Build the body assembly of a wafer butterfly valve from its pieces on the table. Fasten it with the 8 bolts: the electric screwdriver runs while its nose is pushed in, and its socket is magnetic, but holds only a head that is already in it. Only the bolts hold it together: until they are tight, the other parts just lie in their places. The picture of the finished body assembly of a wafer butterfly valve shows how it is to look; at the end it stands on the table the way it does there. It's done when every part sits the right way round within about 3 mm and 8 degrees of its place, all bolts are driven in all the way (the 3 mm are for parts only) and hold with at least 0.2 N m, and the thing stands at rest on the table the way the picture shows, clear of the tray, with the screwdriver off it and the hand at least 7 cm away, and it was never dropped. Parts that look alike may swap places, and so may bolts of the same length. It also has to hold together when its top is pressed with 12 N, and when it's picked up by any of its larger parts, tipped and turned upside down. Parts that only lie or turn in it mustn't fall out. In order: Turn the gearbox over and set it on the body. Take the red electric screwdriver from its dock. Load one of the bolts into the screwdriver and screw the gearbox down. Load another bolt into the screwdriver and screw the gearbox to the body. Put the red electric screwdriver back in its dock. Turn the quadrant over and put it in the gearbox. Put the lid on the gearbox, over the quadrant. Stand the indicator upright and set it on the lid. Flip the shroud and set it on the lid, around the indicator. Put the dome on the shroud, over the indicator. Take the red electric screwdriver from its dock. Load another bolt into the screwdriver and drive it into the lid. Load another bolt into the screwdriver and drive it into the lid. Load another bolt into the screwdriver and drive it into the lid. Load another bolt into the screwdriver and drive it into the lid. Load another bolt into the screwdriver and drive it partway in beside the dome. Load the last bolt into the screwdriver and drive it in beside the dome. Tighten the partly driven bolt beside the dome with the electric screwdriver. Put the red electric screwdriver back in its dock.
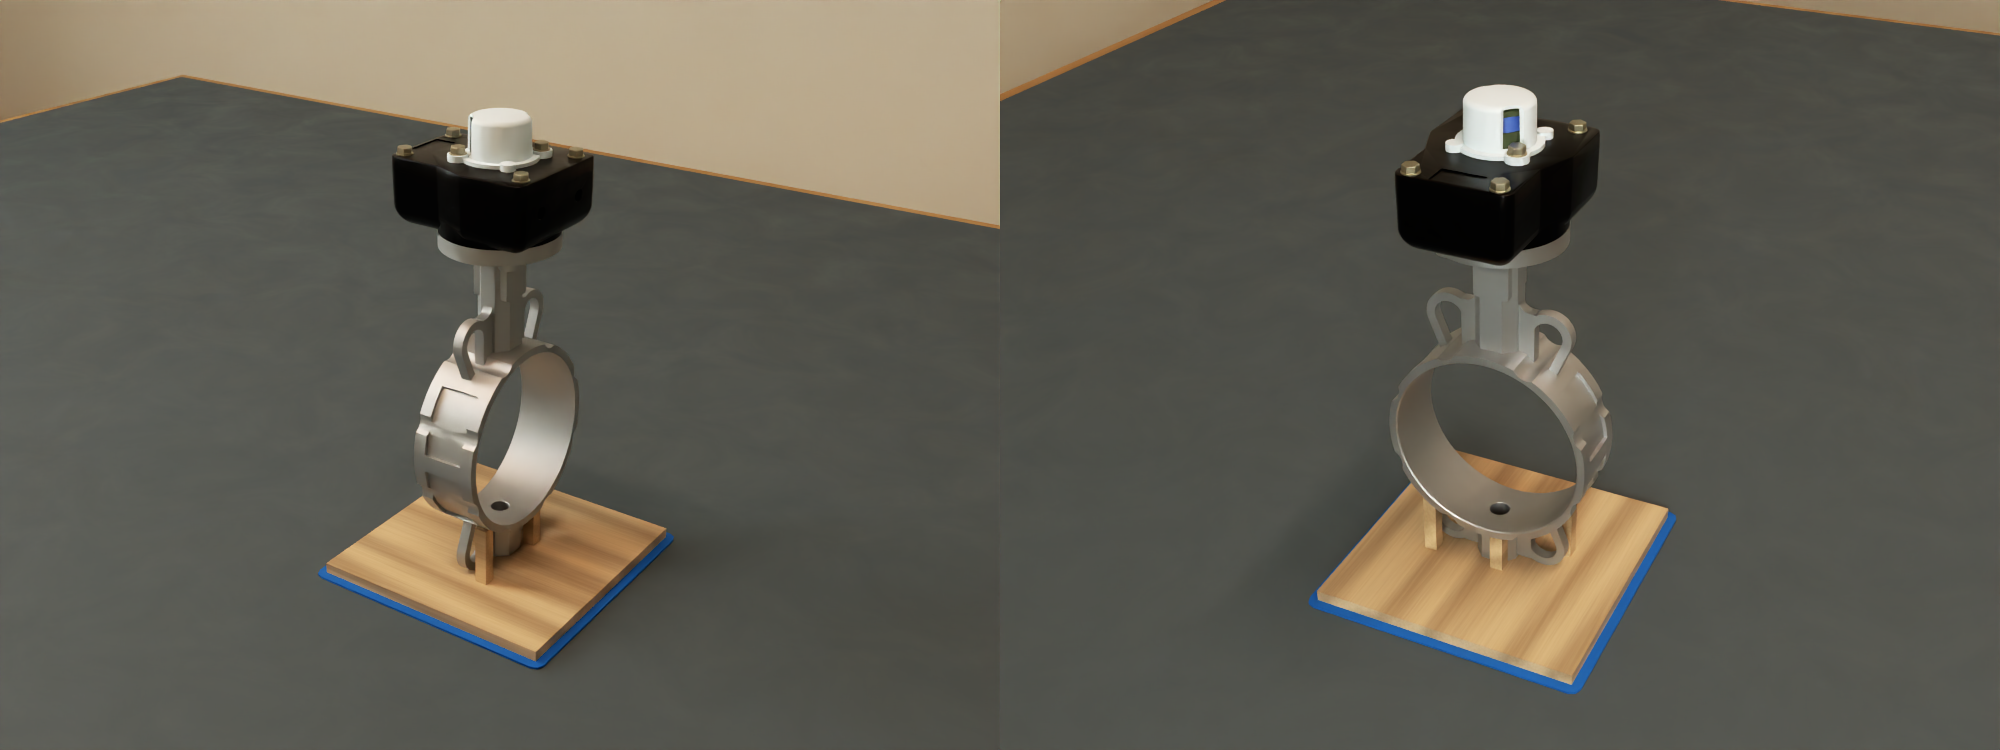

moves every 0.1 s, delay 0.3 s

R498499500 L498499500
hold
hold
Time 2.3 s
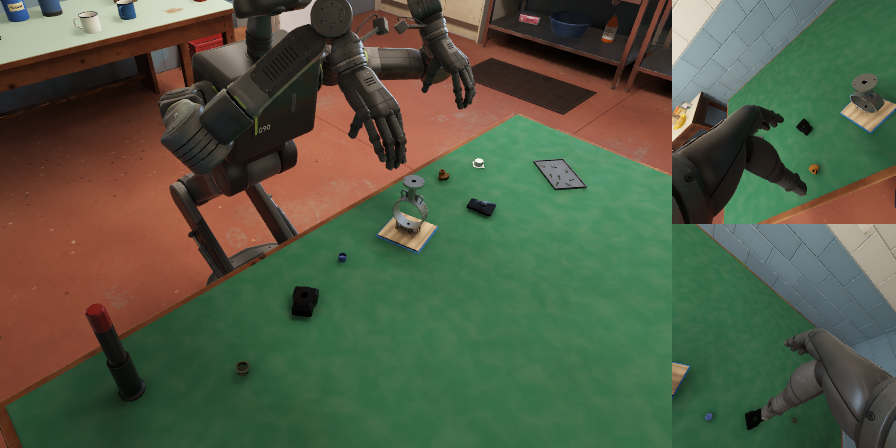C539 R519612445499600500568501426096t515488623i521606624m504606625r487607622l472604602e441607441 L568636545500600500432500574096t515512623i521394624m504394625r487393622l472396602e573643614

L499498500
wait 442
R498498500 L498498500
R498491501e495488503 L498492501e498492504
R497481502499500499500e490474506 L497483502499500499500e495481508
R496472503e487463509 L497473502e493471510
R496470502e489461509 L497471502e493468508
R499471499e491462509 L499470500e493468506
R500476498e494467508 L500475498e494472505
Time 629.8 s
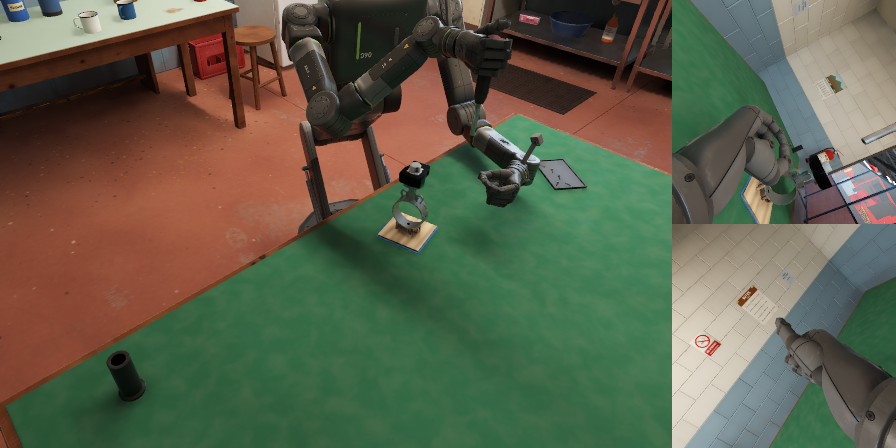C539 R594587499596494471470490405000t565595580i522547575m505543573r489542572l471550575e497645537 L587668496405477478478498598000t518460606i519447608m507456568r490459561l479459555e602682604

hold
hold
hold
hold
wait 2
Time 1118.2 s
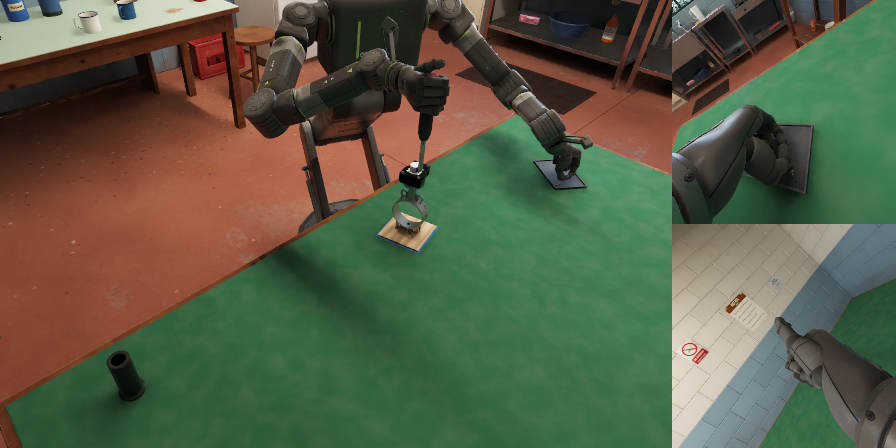C539 R563600483595494470470490405000t566595580i522538568m505535563r489534563l471546573e458643536 L669704551513598486423502437000t518460606i519447608m507457568r490459560l478460554e640664620

L497500507500492501500
L498501504e501495497
L498503502
L499502501
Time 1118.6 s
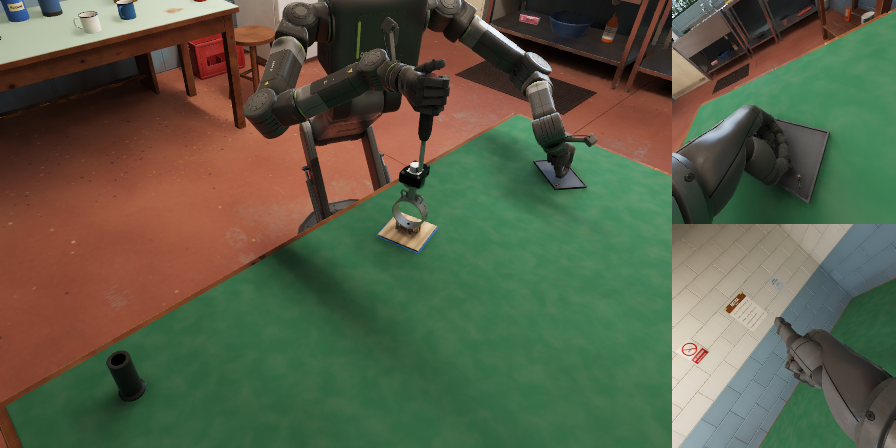C539 R563600483595494470470491405000t566595580i522538568m505535563r489534563l471546573e458644536 L667704556517598490440502420000t518460606i519447608m507457569r490459560l478460554e648650618

L499502501
hold
Lt500499500i500501500
Lt500500501i500500501
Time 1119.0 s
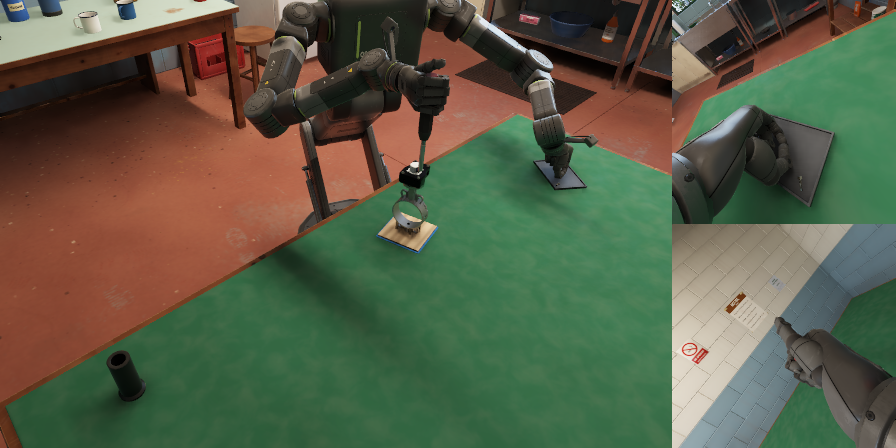C539 R563600483595494470470490405000t566595580i522538568m505535563r489534563l471546573e458643536 L667705557517598490442502418000t518460606i519447608m507457569r490459560l478460554e649649618

Lt500501500i500499500
Lt500502500i500498500
Lt500502500
Lt500502500i500498500
Lt500504500i499496500
Lt500505500i499496500
Li499496500
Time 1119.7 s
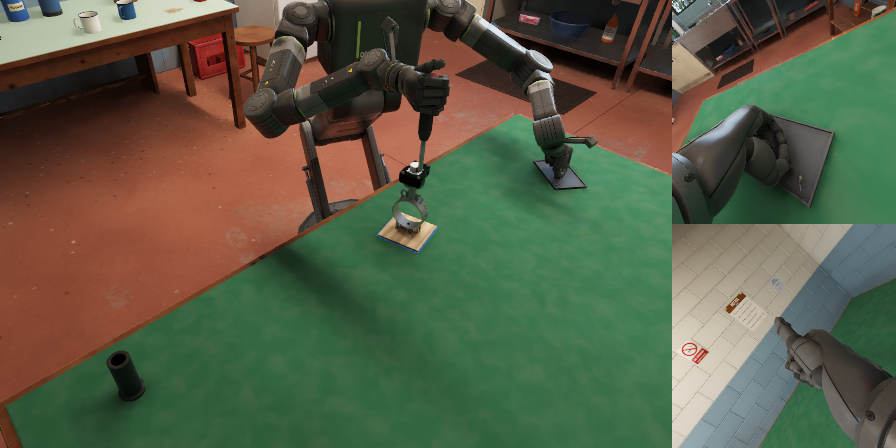C539 R563600483595494470470490405000t566595580i522538568m505535563r489534563l471546573e458643536 L667705557517598490442502418000t518461606i519446608m507456569r490459560l478460554e649649618

Lt500503501
Lt500505501i499495500m500500502r500500502l500500502
Ll500500503
Lt500505501i500499500m500500502r500500503
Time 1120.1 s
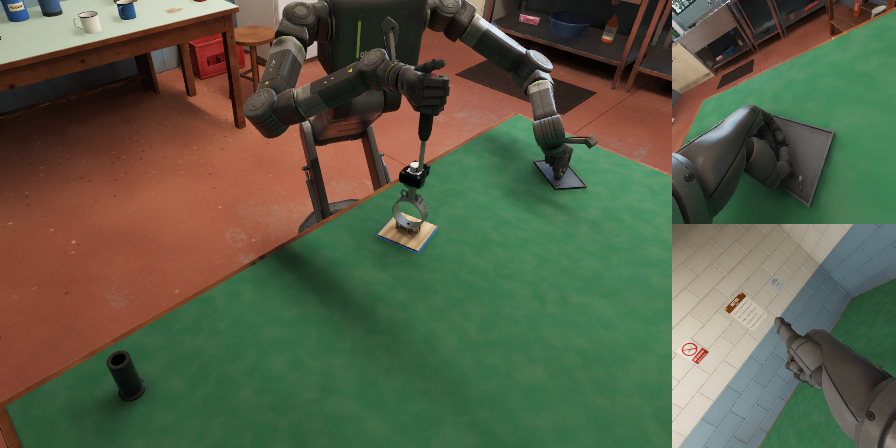C539 R563600483595494470470490405000t566595580i522538568m505535563r489534563l471546573e458643536 L667705557517598490442502418001t518465605i518442607m507456569r490459560l478460554e649649618

Lm500500502
Lm500500502r500500502l500500502
Lt500501501m500500502r500500502
Lm500500502
Lt500500501
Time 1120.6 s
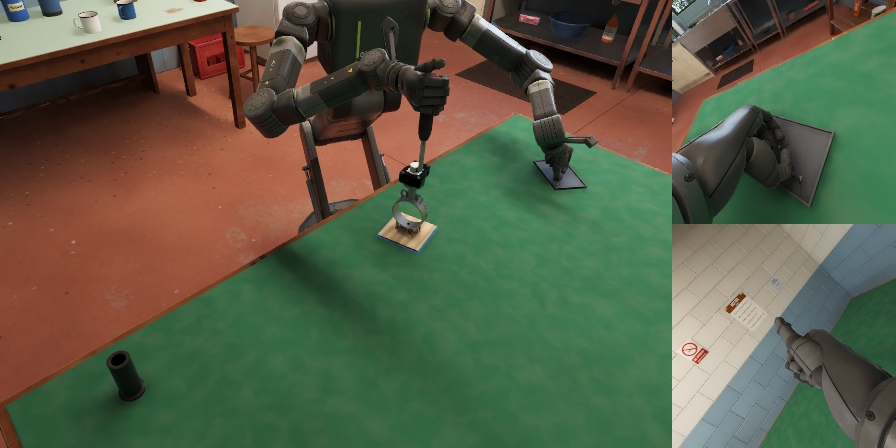C539 R563600483595494470470490405000t566595580i522538568m505535563r489534563l471546573e458643536 L667705557517598490442502418007t518470606i518439607m507457572r490459564l478460558e649649618

Lt499500501r500501501l501501501
Lt499499501
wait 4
Lt500499500
hold
hold
hold
L499495501500501500500t500500501
L500489501500503500500
L500487501500510500500t500499500
L500491501500520500500
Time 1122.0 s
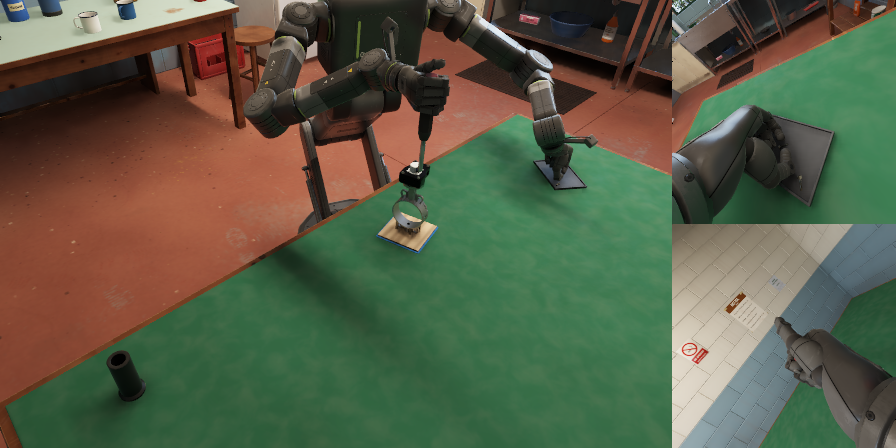C539 R563600483595494470470490405000t566595580i522538568m505535563r489534563l471546573e458643536 L667705557517598490442502418005t518468606i518439607m507457574r490460566l479461560e649649618

L500495501500528500500
L500496501500531499500
L500496501500532500500e514485527
L500496501500533500500
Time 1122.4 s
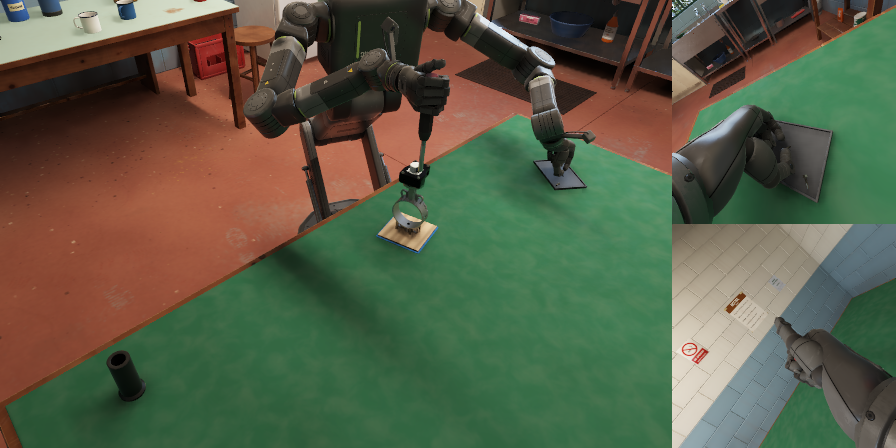C539 R563600483595494471470490405000t566595580i522538568m505535563r489534563l471546573e458643536 L667702557515598489435502424004t518467607i518439607m507457574r490460566l479461560e651647621

L501496501500533500500
L500496501499533500500
L500496501499533500500
L500496501499533500500
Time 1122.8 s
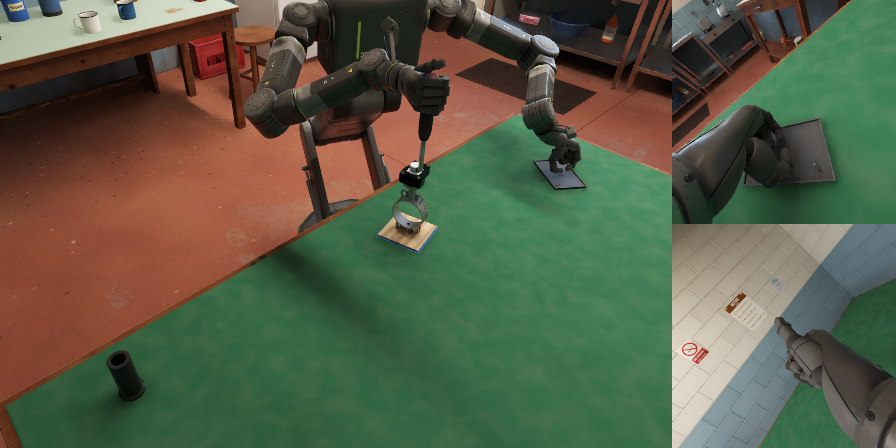C539 R563600483595494471470490405000t566595580i522538568m505535563r489534563l471546573e458643536 L667701557509598483406502465004t518467607i518439607m507457574r490460566l479461560e656642632

L501497500500533500500
L501497500500533500500
L500497500500533500500
L501496500499533501500
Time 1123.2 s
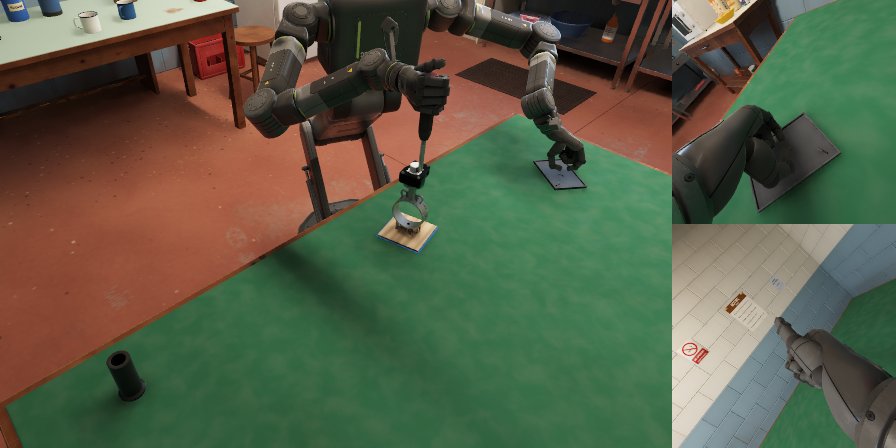C539 R563600483595494471470490405000t566595580i522538568m505535563r489534563l471546573e458643536 L667700557500598481401502511004t518467607i518439607m507457574r490460566l479461560e660635644

L501496500499532501500
L501497500500533501500
L500497500500532500500
L501496499499530500500
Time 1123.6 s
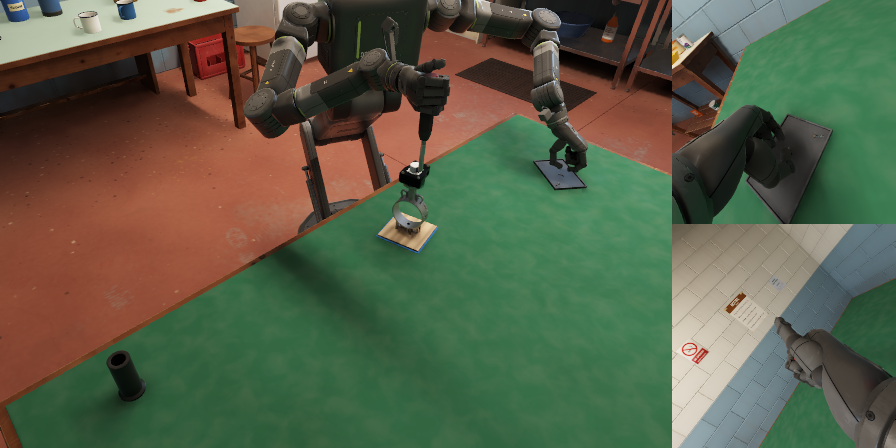C539 R563600483595494471470490405000t566595580i522538568m505535563r489534563l471546573e458643536 L667700556491598484416502555004t518467607i518439607m507457574r490460566l479461560e661629653

L501497499499529500500
L502497499500529500500
L501497499500528500500
L500497499500529500500
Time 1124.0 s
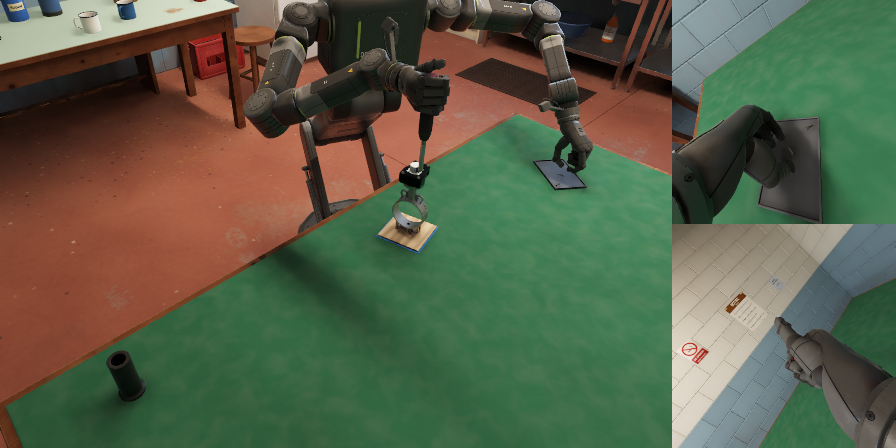C539 R563600483595494471470490405000t566595580i522538568m505535563r489534563l471546573e458643536 L668699556485598489448501585004t518467607i518439607m507457574r490460566l479461560e661625657

L499497499499531500500e500507484
L499496498499533500500
L499496498499533500500
L499498498500531500500
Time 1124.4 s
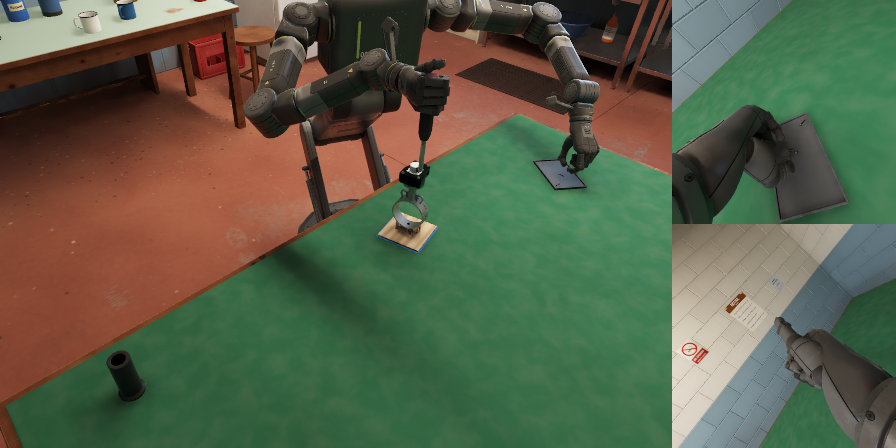C539 R563600483595494470470490405000t566595580i522538568m505535563r489534563l471546573e458643536 L668699556481598496485501599004t518467607i518439607m507457574r490460566l479461560e661626654

L500498498500528500500
L500498499500524500500
L500499500500520500500
L499501500500514500500
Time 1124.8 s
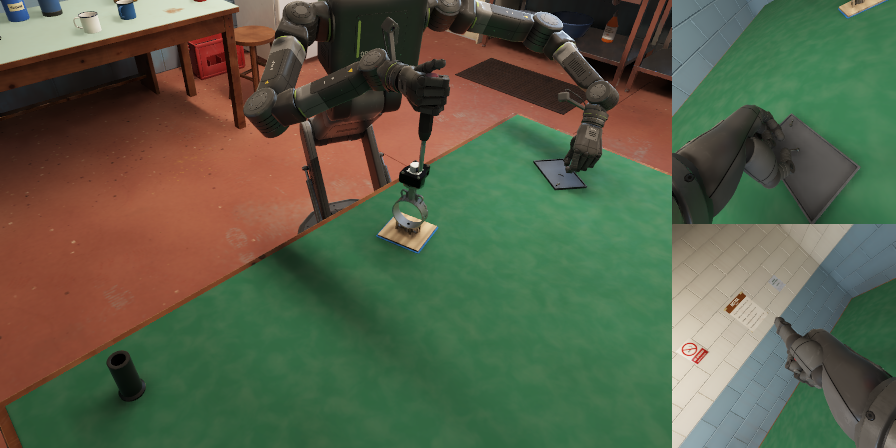C539 R563600483595494470470490405000t566595580i522538568m505535563r489534563l471546573e458643536 L669698556481598504529502596004t518467607i518439607m507457574r490460566l479461560e660631645

L499504500500509500500
L499504500
hold
L499499501500500499500
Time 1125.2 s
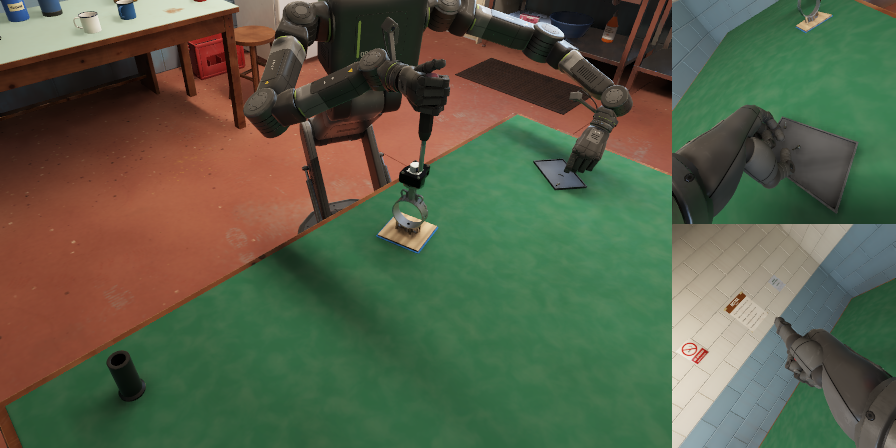C539 R563600483595494470470490405000t566595580i522538568m505535563r489534563l471546573e458643536 L669698555482598509555502584004t518467607i518439607m507457574r490460566l479461560e659635635

hold
hold
hold
hold
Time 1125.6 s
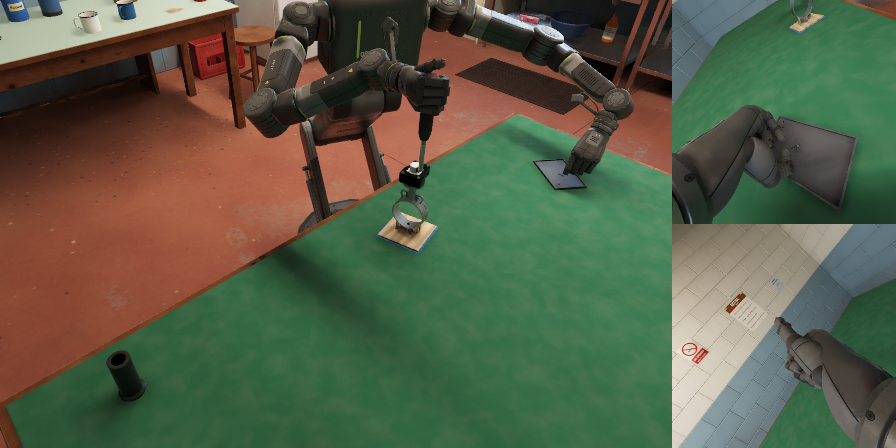C539 R563600483595494470470490405000t566595580i522538568m505535563r489534563l471546573e458643536 L669700555483598510558502581004t518467607i518439607m507457574r490460566l479461560e658636634

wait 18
L498501501
L496507503500499500500
L494512504
L496511504
L497506502
